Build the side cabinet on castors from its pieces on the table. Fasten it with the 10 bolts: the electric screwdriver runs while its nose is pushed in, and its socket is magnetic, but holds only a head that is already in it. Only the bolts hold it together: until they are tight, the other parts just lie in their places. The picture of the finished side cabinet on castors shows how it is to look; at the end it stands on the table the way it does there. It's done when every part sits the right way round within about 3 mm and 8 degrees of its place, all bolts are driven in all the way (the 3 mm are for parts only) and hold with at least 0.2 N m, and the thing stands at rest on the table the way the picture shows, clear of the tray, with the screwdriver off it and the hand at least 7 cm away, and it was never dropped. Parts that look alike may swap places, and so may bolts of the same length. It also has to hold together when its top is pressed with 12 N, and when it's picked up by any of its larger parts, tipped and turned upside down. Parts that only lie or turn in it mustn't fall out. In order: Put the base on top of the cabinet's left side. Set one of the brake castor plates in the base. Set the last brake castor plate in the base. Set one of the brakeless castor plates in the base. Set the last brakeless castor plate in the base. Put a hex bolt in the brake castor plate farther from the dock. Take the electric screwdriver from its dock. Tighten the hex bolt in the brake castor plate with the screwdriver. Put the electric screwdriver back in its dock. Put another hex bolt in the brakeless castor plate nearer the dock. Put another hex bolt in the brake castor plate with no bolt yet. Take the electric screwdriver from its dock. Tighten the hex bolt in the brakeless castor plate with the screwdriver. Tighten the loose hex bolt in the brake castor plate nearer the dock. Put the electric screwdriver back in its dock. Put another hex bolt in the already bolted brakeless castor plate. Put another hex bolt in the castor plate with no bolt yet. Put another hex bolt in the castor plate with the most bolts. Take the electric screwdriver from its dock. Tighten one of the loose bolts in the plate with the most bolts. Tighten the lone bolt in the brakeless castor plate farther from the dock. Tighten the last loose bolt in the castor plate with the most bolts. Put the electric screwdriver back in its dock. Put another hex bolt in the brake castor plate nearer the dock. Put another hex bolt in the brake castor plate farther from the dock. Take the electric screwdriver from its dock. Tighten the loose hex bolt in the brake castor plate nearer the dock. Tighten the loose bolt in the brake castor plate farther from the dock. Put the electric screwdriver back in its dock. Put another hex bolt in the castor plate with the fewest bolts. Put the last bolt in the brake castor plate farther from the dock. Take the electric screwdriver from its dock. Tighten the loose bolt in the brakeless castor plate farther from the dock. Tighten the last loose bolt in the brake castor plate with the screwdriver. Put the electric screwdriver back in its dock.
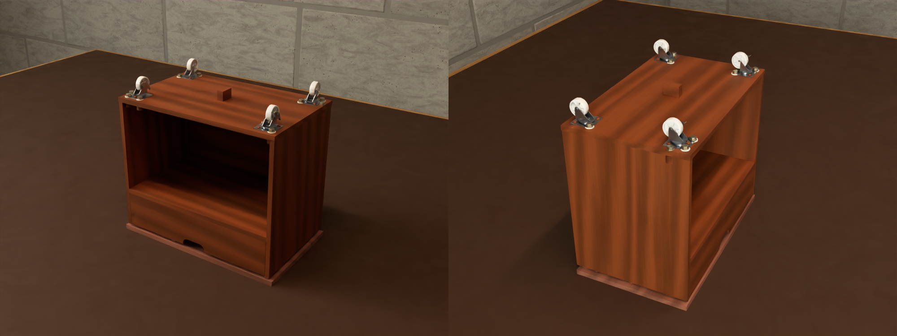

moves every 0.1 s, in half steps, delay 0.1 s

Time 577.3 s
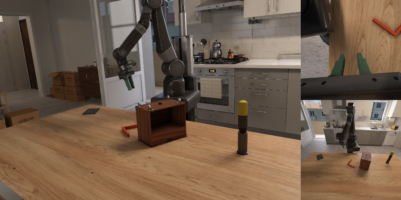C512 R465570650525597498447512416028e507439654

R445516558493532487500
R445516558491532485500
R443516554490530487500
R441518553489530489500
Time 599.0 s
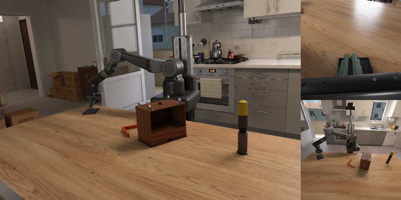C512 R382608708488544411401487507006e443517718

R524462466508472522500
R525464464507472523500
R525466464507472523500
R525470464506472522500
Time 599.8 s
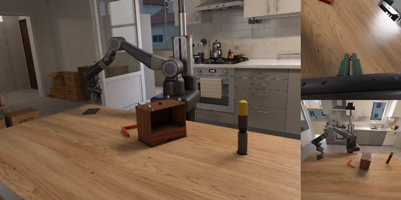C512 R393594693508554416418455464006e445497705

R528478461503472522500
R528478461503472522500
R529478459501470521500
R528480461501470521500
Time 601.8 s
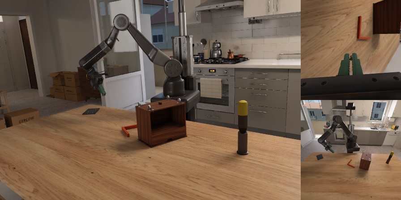C512 R422576650542573446539432438006e459465667

R528486461495468516500
R527488462493468515500
R527490462493468515500
R527488462493468515500
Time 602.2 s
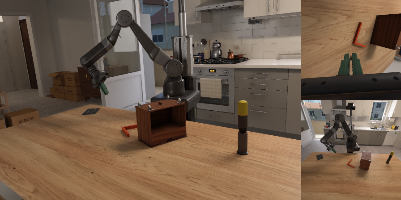C512 R427573642545576453561436454006e464460660

R527486462493468515500
R525488464493468515500
R527490465493468512500
R527490465493466512500
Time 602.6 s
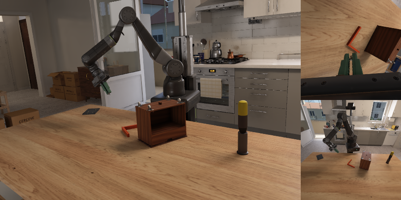C512 R432571634547579461577442474006e470457653

R525490464493466512500
R527488462493468512500
R527490462491468511500
R525490464491466511500
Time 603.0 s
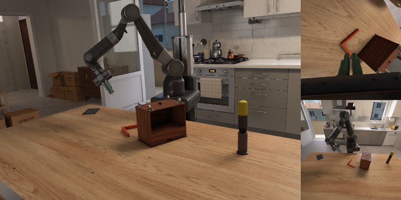C512 R438569625548582469586449498006e475454648

R524488463491466511500
R524488463491466511500
R525490464491466511500
R527490465491468511500
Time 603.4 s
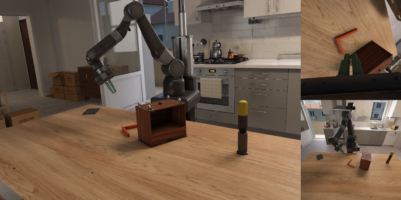C512 R443567617548584477587457524006e481452642

R528490464493468509500
R527492462493466509500
R524492463491466508500
R524490463491466508500
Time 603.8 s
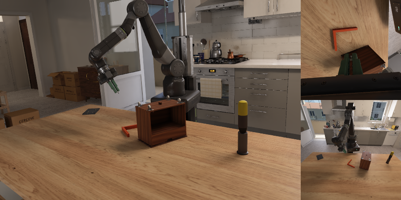C512 R448565609547587484580466548006e486450638

R525490464491466508500
R525492464491466508500
R525492464491466508500
R524492463492466507500
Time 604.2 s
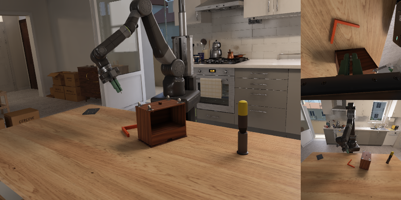C512 R453563600545589490567474570006e491449634

R523492464492466507500
R523494464492464507500
R525494464492464507500
R525494464491466505500
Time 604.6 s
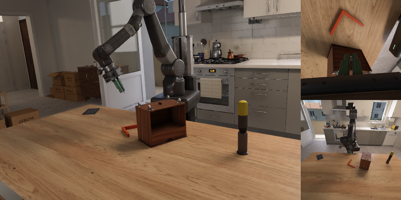C512 R458562591541591497546482587006e496448630

R525494464491466505500
R525494464494466505500
R524494463494466505500
R523496464492464504500
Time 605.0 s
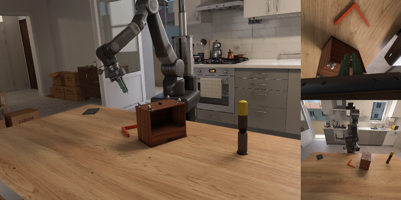C512 R463561583537593502522489597006e500448626

R523496464492464504500
R523496464492466504500
R524498466492466504500
R523500464494464505500
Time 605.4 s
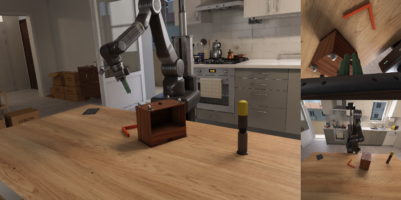C512 R468560574533594507495494600006e503449621

R523500464494464505500
R523500464493464502500
R523500464493464502500
R521504463495466504500
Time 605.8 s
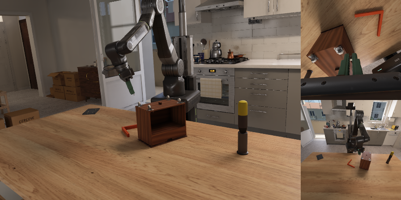C512 R473560566528595511468499595006e507450617

R520506465495466504500
R519510469494468501500
R518514473494470501500
R512516481496474502500
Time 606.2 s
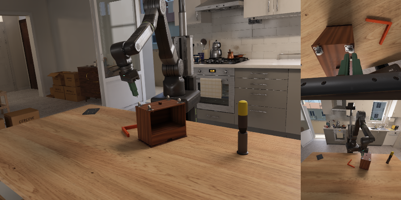C512 R477562558523596514444501583006e510452612

R507516488496480502500
R504510495497490500500
hold
hold
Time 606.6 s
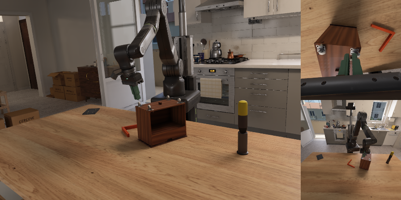C512 R479565555519597515433502574006e511454609

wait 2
R500502503
R500510503500498500500
R500512503
R500508503
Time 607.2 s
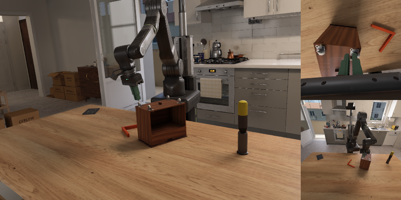C512 R479566555519597515432502574006e511454608

R502502504499498502500
hold
R502498501500500500500
hold
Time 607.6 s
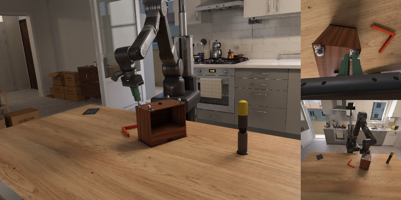C512 R479567555519597515431502573006e511454608

hold
R500498503
hold
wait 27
R500502503
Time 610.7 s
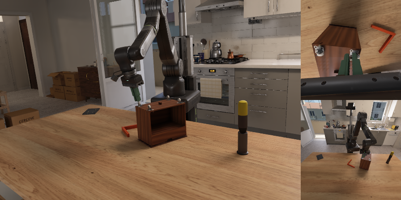C512 R479567555519597515432502573006e511455608

R499506502
R499510502
R500510503
R500510503
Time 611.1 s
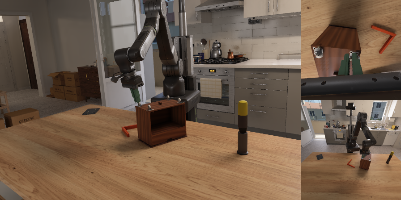C512 R479569555519597515432502573006e510455607

R500510503
R502510501
R502506501
R500504500
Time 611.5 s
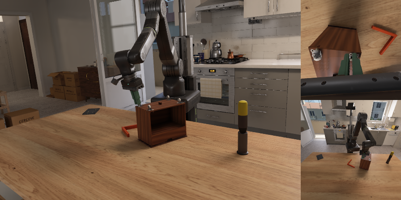C512 R479572555519597515432502573006e510456606

R499504502
hold
hold
R502500501
hold
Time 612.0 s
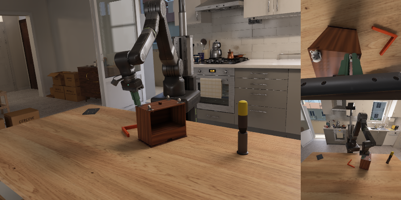C512 R479572555519597515432502573006e509457606

R502500501
R502500501
hold
R500502503
R500502503
R500502503
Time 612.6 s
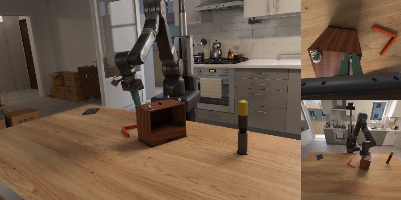C512 R479573555519597515432502573006e509457605

R502502501
R502504501
R500504500
R499502502
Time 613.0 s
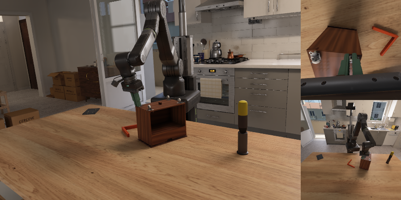C512 R479574555519597515432502573006e509457605

hold
R500500503
hold
R502502501
hold
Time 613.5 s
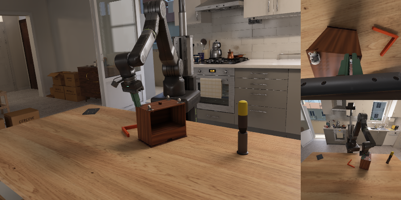C512 R479574555519597515432502573006e509457605

hold
hold
hold
hold
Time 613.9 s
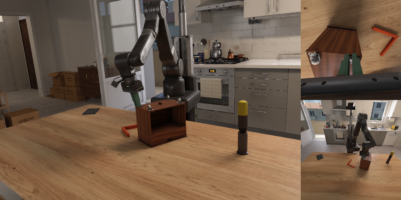C512 R479574555519597515432502573006e509457604

hold
hold
hold
hold
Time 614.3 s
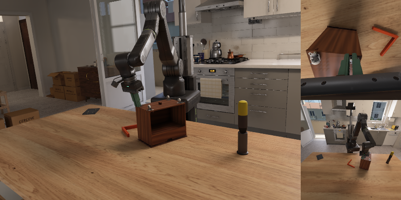C512 R479574555519597515432502573006e509457604

R502500501
R502498501
hold
hold
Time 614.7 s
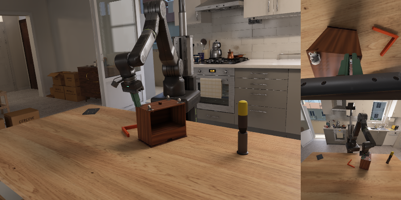C512 R479574555519597515432502573006e509457604

hold
R500500503
hold
R502500501
R502500501
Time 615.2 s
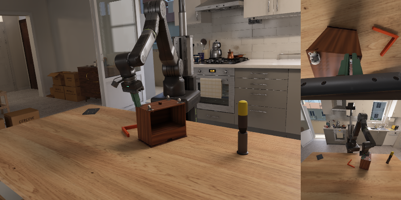C512 R479574555519597515432502573006e509457605

hold
hold
hold
hold
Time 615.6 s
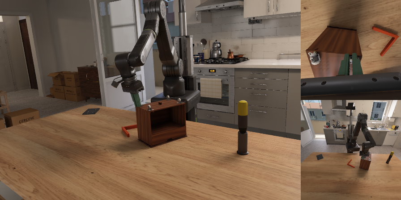C512 R479575555519597515432502573006e509457604

hold
hold
R502500501500500500515
R502500501500500500508
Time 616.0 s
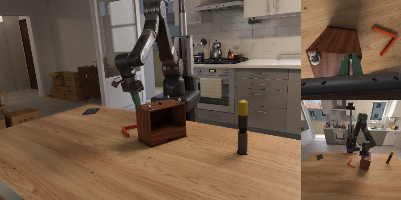C512 R479575555519597515432502573006e509457604

hold
hold
hold
R497496500
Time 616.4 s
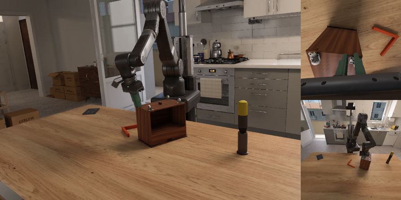C512 R479575555519597515432502573014e509458604

R496492499
R495486496
R495480496
R497476500
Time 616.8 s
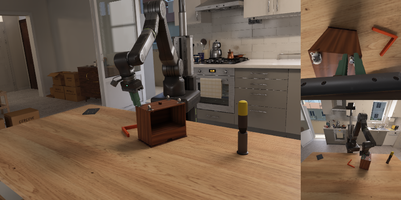C512 R478573554519597515432502573014e509457605

R500476503
R504482505
R508488509
R508494509
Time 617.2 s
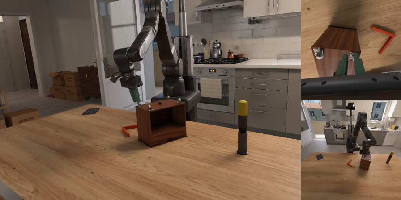C512 R478568555519597515432502573014e510456607

R508496506
hold
R502500504
hold
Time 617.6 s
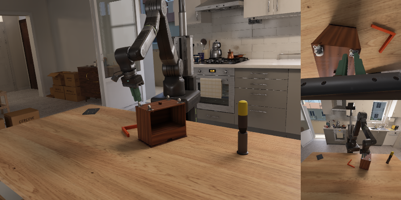C512 R479568555519597515432502573014e511455608

hold
R502498501
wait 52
R500496503500500500510
R497484508500502500500
R493474515498506499500
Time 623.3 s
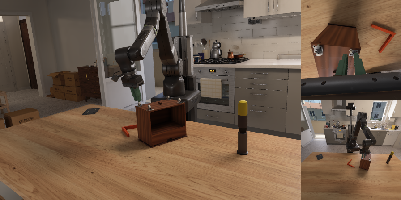C512 R479567556519597515432502573014e511454608

R490474523499516494500
R488480529501526493500
R487486533500532490500
R487490536500536490500
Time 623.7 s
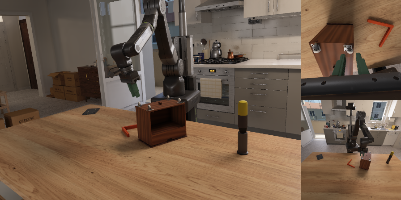C512 R477563561525596512443505582024e509452613

R485492536501536488500
R486496535501534488500
R484496533501534488500
R486496535501534488500
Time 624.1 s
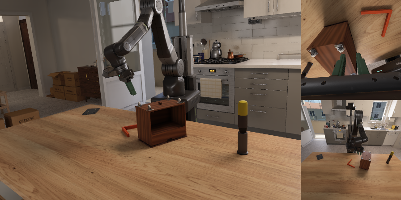C512 R473562568536593504468508594024e505450618

R485498536501534488500
R484500533503534490500
R484500533504536488500
R486500535503534487500
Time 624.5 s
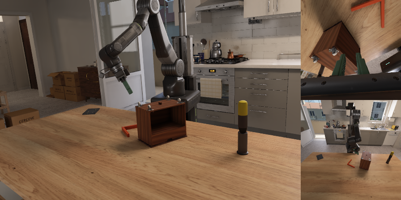C512 R469562576544590495495508600024e501449624

R486500535501534488500
R484500533501534488500
R484500533503534487500
R485502532503534487500
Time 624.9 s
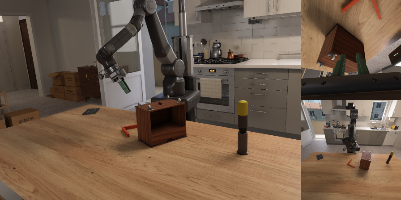C512 R465562583549585483522506597024e496448629

R485502532503534487500
R484502533503534487500
R483502532504532485500
R484502531504532485500
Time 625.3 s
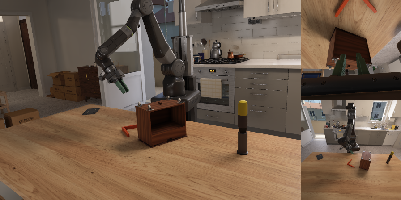C512 R461563590552580471547501588024e492449634

R484502531504534485500
R484502531503534487500
R484502531504532485500
R484504531502532484500
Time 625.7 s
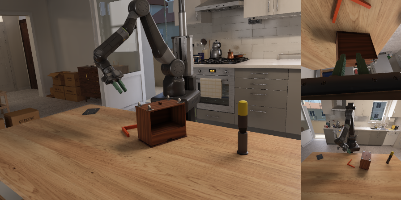C512 R457563597552575460568492573024e487449639

R483504532502532484500
R483504532502532484500
R484504531502532484500
R484504531502532484500
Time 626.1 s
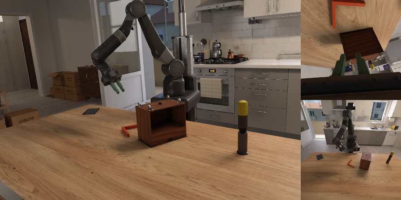C512 R453565604550569448582481554024e483450644

R482504529502532484500
R481504531502532484500
R481504531502532481500
R482504529502532481500
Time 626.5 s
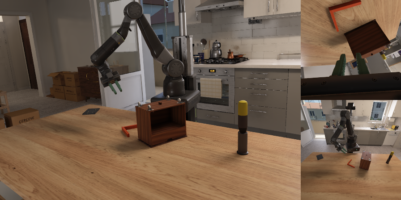C512 R449566611544564437590469532024e478451650

R482504529501532483500
R482506529499532482500
R482506529499530482500
R481504528499530482500
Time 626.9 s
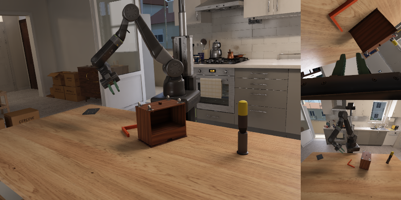C512 R444567618537558427589456510024e474453656

R480504530500530480500
R481504531500530480500
R481506531499532482500
R481506531499532482500
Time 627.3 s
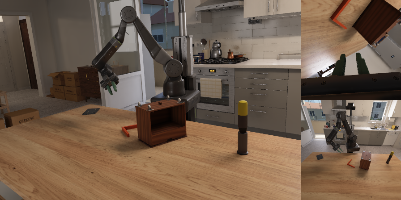C512 R440568624527553420581443490024e471455663

R480506530498530480500
R480506530496530479500
R478506531496530479500
R478506531498530480500
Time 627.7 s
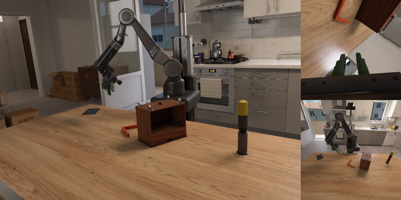C512 R435570631515547413567431474024e468457670

R478508531498530480500
R480508532496530479500
R477508533493530479500
R477508533493530479500
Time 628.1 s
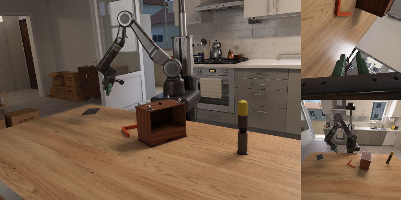C512 R430572639502543410547420463024e466460677

R478508531495528481500
R478506531495528481500
R478506531493530479500
R478508531490530480500
